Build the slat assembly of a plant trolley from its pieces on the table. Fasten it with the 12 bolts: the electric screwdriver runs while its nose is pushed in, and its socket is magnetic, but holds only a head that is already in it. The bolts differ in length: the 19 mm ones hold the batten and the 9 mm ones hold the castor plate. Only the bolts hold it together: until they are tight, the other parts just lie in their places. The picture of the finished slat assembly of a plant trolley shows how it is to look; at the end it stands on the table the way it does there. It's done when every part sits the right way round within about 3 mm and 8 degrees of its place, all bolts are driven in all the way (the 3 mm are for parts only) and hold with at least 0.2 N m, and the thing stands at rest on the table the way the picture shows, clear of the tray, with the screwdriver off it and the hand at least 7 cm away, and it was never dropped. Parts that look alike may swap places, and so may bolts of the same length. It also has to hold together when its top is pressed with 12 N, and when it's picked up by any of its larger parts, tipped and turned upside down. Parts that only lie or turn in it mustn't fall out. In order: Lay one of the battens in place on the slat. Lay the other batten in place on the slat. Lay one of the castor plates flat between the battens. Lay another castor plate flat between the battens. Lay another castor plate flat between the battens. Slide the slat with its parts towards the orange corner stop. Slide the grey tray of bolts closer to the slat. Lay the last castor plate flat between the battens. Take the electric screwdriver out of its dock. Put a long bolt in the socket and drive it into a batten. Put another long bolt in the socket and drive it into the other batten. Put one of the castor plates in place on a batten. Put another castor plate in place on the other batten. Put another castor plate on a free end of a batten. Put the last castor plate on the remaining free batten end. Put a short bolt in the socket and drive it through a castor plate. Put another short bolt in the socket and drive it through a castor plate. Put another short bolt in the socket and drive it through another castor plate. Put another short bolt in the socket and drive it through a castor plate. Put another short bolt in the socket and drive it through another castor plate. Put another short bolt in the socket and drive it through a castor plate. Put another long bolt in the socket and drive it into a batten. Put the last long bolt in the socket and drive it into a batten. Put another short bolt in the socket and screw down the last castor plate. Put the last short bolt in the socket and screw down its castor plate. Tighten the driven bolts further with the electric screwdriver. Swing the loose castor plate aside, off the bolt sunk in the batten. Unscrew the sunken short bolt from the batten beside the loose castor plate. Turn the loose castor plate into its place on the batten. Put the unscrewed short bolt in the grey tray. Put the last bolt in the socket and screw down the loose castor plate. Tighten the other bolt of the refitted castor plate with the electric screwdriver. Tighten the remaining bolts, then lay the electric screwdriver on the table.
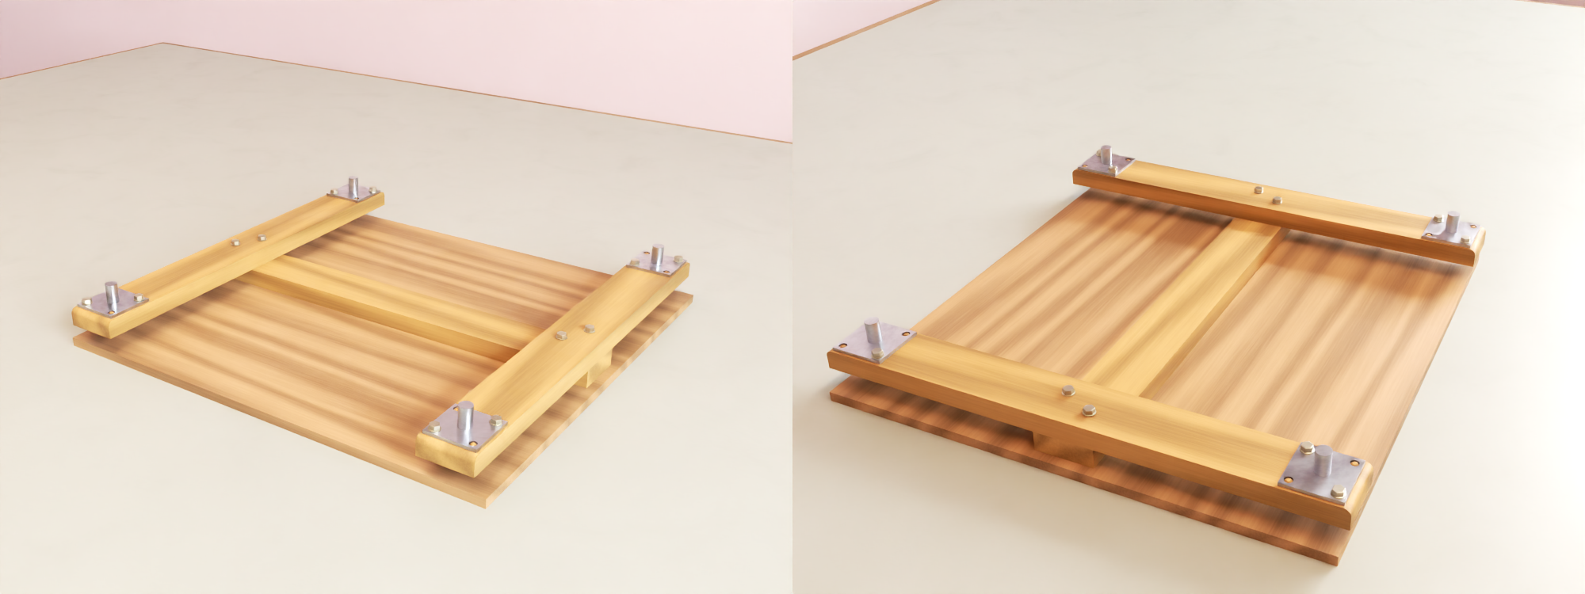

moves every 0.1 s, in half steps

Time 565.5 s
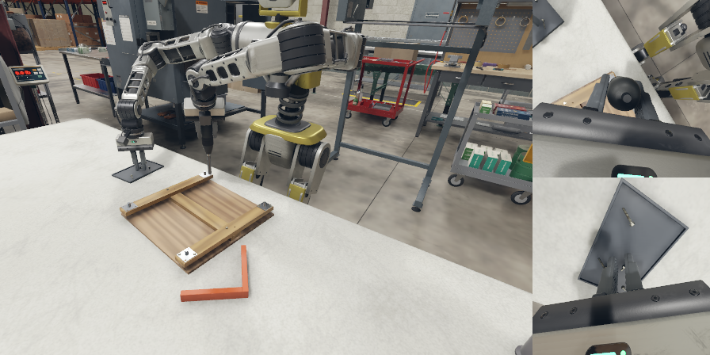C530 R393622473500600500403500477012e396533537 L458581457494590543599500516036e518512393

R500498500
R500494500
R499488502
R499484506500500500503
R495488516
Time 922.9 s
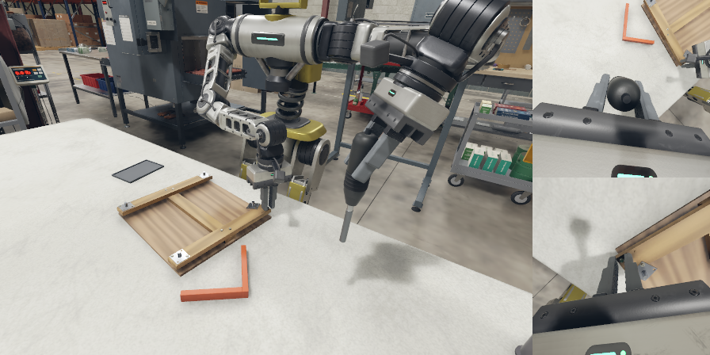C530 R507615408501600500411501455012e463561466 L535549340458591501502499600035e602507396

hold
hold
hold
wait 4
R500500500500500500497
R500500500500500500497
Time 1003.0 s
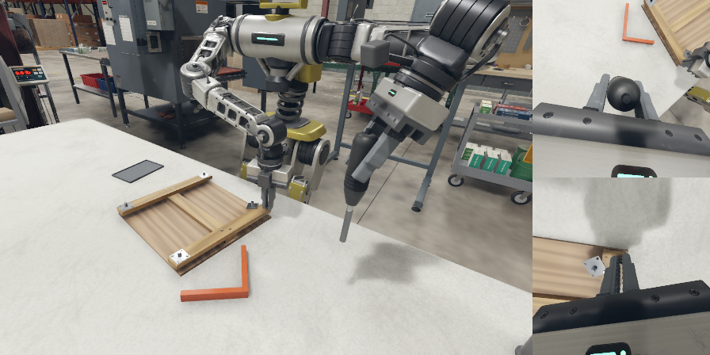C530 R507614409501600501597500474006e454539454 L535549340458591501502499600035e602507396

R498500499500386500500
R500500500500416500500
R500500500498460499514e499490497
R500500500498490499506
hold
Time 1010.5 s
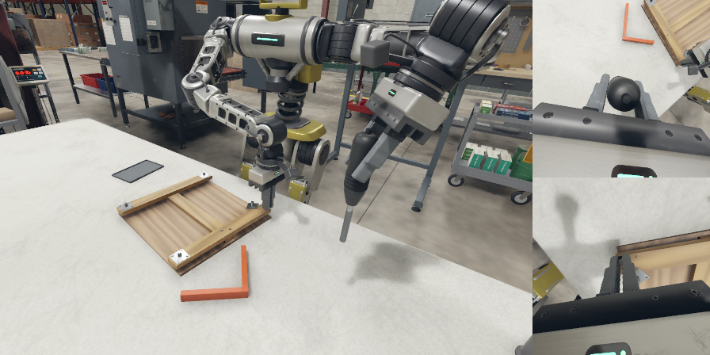C530 R507614408500600500434500425006e455546457 L535549340458591501502499600035e602508396

hold
hold
hold
hold
hold
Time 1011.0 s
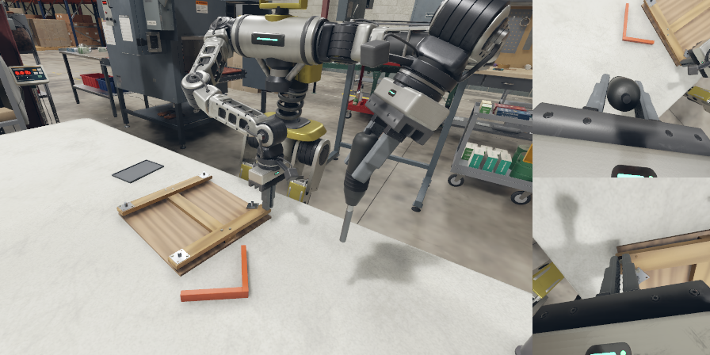C530 R507614408500600500434500425006e455546457 L535549340458591501502499600035e602508396

hold
hold
hold
hold
hold
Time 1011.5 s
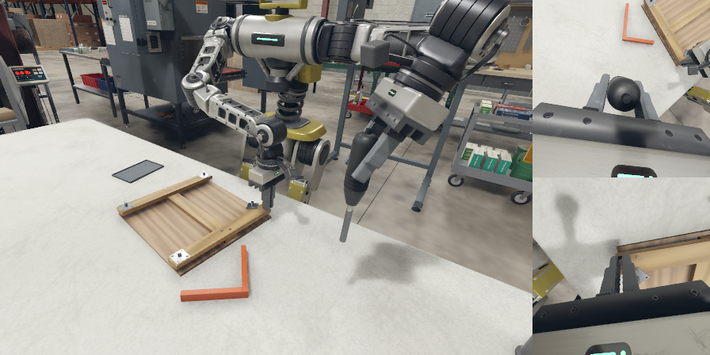C530 R507614408500600500434500425006e455546457 L535549340458591501502499600035e602508396

hold
hold
hold
hold
hold
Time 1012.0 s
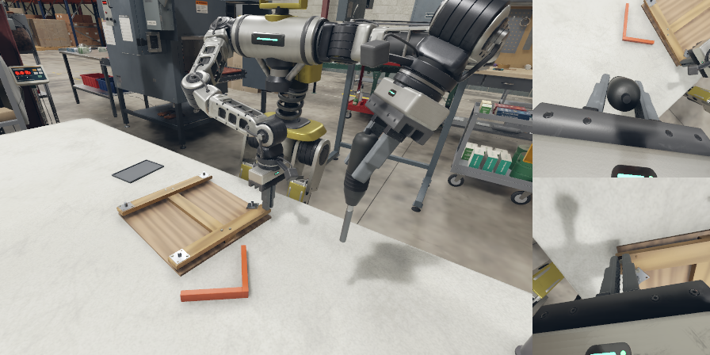C530 R507614408500600500434500425006e455546457 L535549340458591501502499600035e602508396

hold
hold
hold
hold
hold
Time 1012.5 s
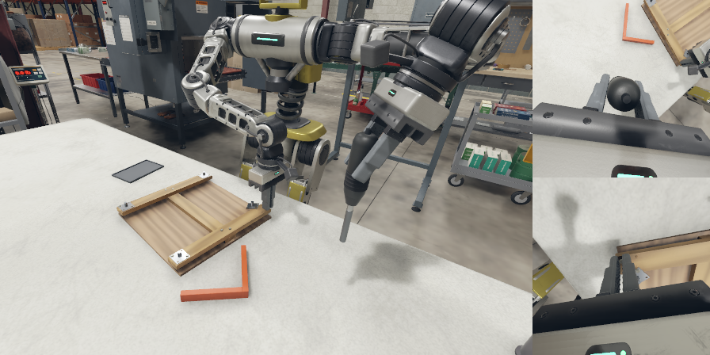C530 R507614408500600500434500425006e455546457 L535549340458591501502499600035e602508396

hold
hold
hold
hold
hold
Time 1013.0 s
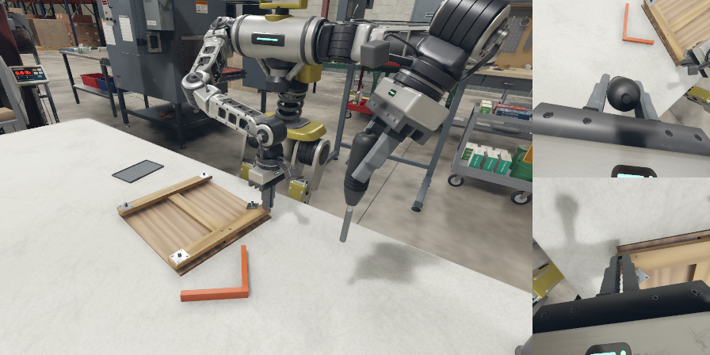C530 R507614408500600500434500425006e455546457 L535549340458591501502499600035e602508396

hold
hold
hold
hold
hold
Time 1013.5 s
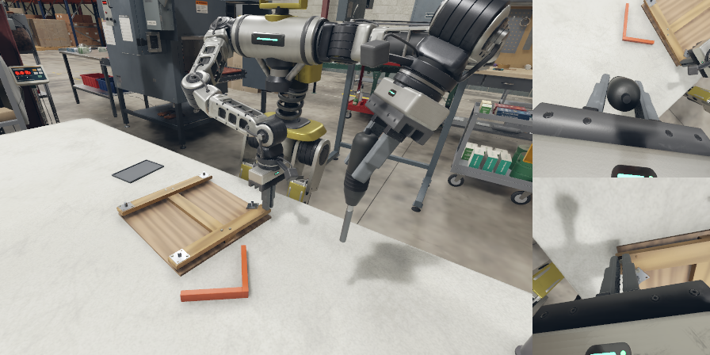C530 R507614408500600500434500425006e455546457 L535549340458591501502499600035e602508396

hold
hold
R498500499500494500500
R499500502500458500500
R499500502497416501500e495482492
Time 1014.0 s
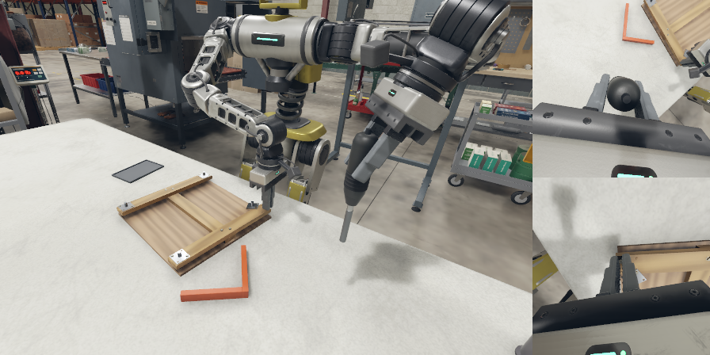C530 R507614408501600500451500413006e455545456 L535549340458591501502499600035e602508396

R499500502497392501500
R499500502500386500500
R499500502500386500500
R499500502500386500500
R499500502499386502500
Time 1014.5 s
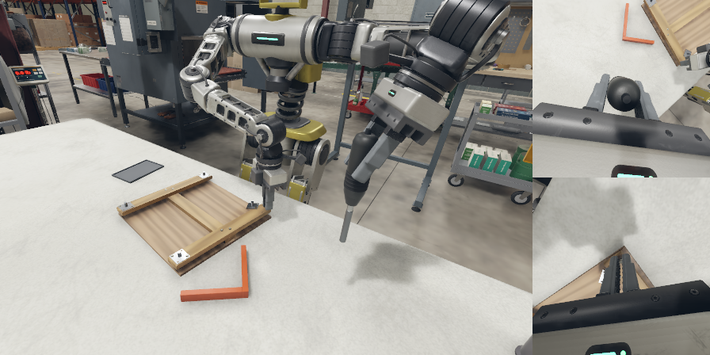C530 R507614408501600500550499414006e454541455 L535549340458591501502499600035e602507396

R500500500499386502500e503480492
R500500500500386500500
R499500502500386500500
R499498502500386500500
R499498502500390500500
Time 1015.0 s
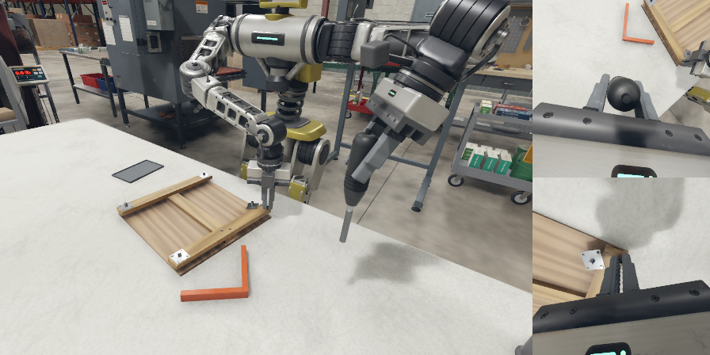C530 R507614408501600500599499490006e454538453 L535550340458591501502499600035e602507396

R500498500500426500500
R500500500500470500514
R499500502500496500506
R499500502500506500500
R500500500500542500500e501498498
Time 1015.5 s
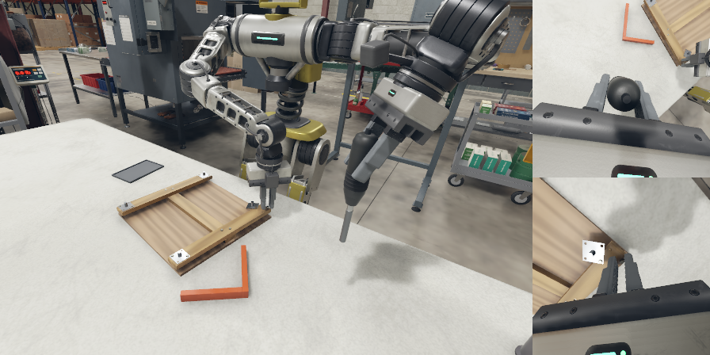C530 R506614408501600500598499518012e454537453 L535549340458591501502499600035e602507396

R502500501500586500500
R502500501500608500500
R500500500500614500500
R499500497500614500500e501508503
R498500499502614501500
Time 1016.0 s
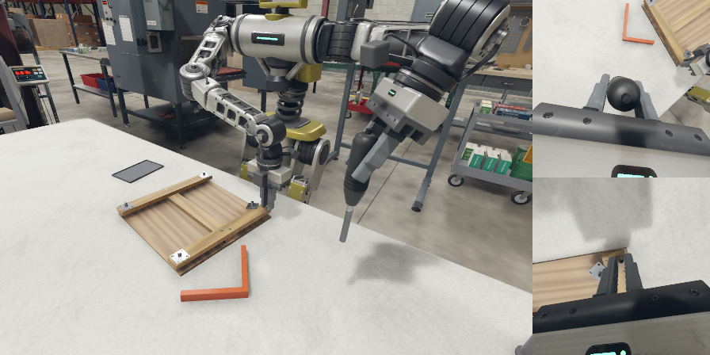C530 R506614408501600500576499435012e454540454 L535549340458591501502499600035e602507396

R500500500502614501500
R500500500500616500500
R498500499499616502500
R500500500500614500500e501510503
R502500501500614500500
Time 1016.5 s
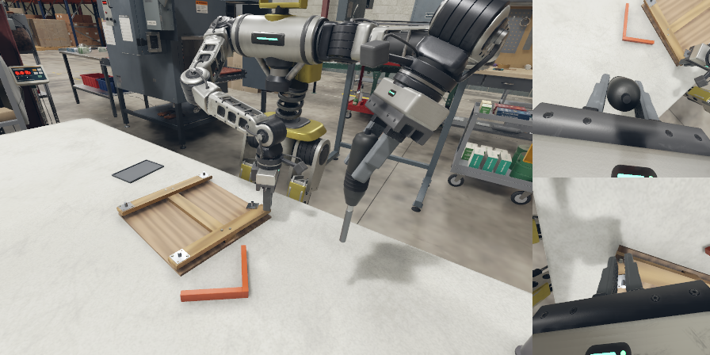C530 R506614408500600500482500402012e454543456 L535549340458591501502499600035e602507396

R500500500500614500500
R502500501500614500500
R500500500500614500500
R500500500502614501500e506514506
R499500502502614501500
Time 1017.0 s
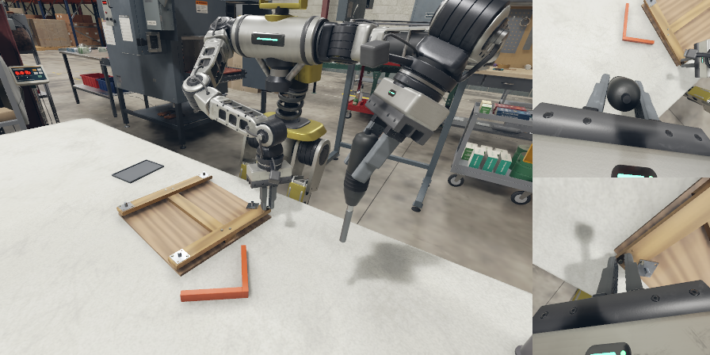C530 R506614408500600500403500477012e455548458 L535550340458591501502499600035e602508396

R500498500500614500500
R499500502500614500500
R499500502500614500500e508516510
R500500500499614502500
R500500500499614502500
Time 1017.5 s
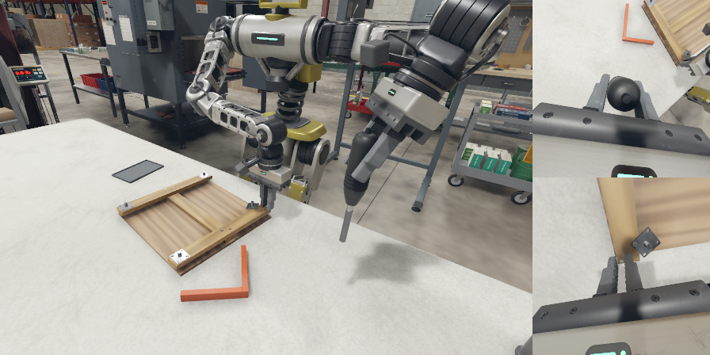C530 R506614408500600500424500565012e457552460 L535549340458591501502500600035e602507396

R501500503500614500500
R502500501500614500500e510518511
R500500500500610500500
R500500500500572500500
R500500500500528500488
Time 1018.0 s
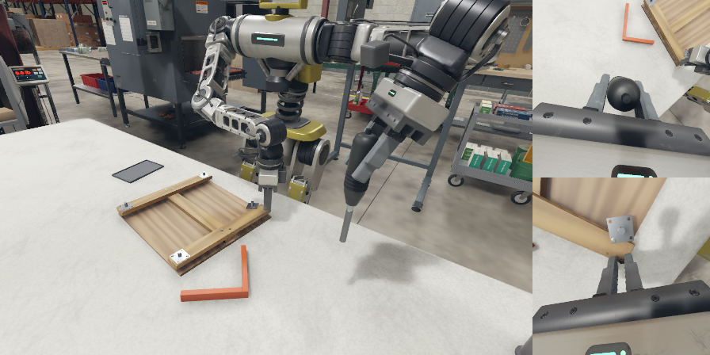C530 R506614408500600501508499600012e460557463 L535549340458591501502499600035e602508396

hold
hold
hold
R500500500500496500500
R500500500500458500500
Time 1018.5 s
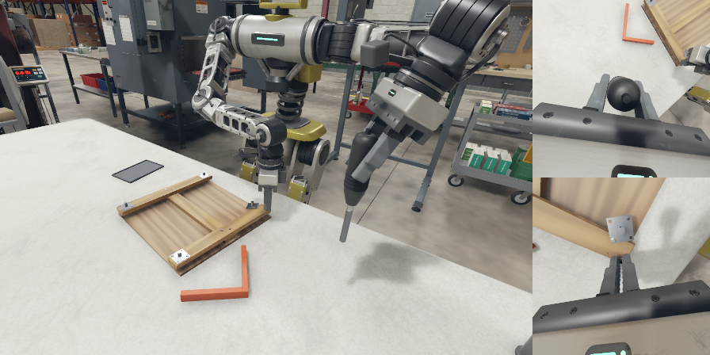C530 R506614408500600501505499600006e460557463 L535549340458591501502499600035e602508396

R502500501500414500500
R502500501500392500500e485478486
R500500500500386500500
R499500502501386498500
R499500502501386498500
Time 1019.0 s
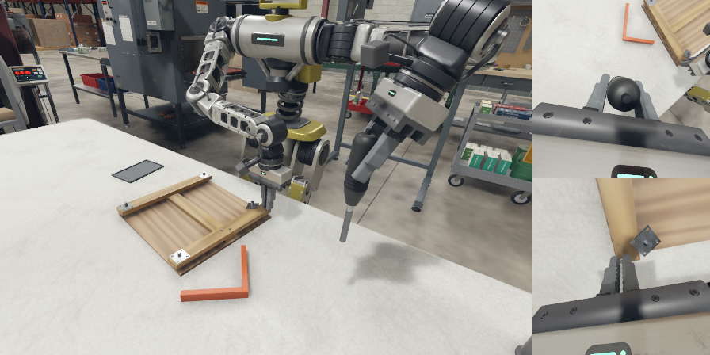C530 R506614408500600500419500558006e457553460 L535549340458591501502499600035e602508396

R499500502500386500500e490478489
R499500502500386500500
R499502502500386500500
R499502502500386500500
R499502502500386500500e495478490
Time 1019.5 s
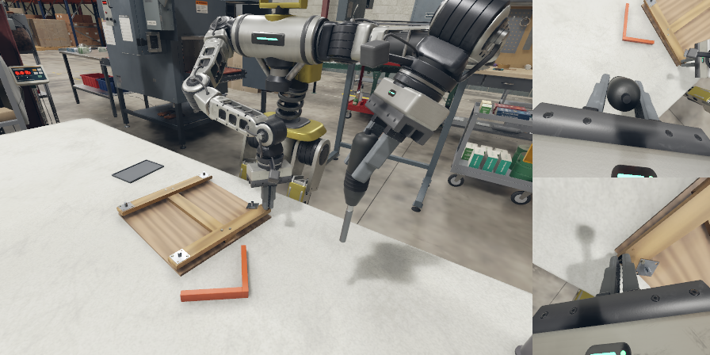C530 R507614408501600499409500459006e455548458 L535549340458591501502499600035e602507396

R499502502500390500500
R499502502500428500500
R499502502500472500500
hold
R497502501501500503500
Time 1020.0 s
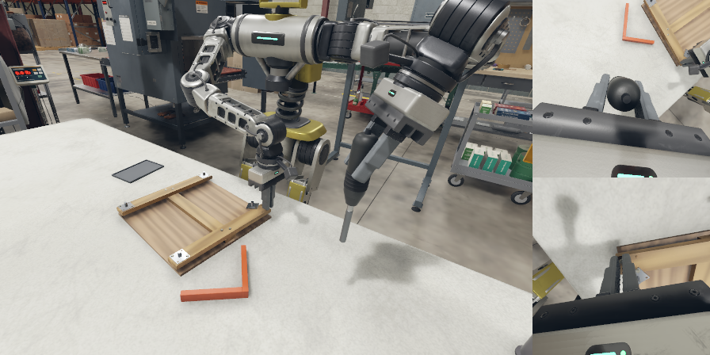C530 R507614408501600499434500424006e454545457 L535549340458591501502499600035e602507396

hold
hold
hold
hold
hold
